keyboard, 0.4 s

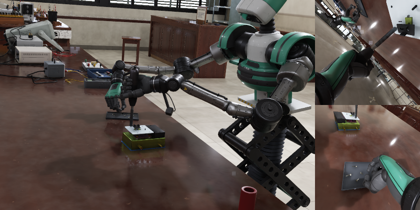R -125 519 1767, 32 94 -9, -38 4 -92, 1, tips 18 35 106, 19 59 108, 6 44 74, -10 40 66, -21 39 59. L -123 342 1417, -95 11 -29, 26 -22 -94, 0, tips 35 -62 103, 20 -36 70, 5 -35 70, -9 -30 67, -21 -28 66. Base. Camera 540, 2 26 97, 100 -8 0

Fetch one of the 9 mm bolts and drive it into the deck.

L> a2 r1
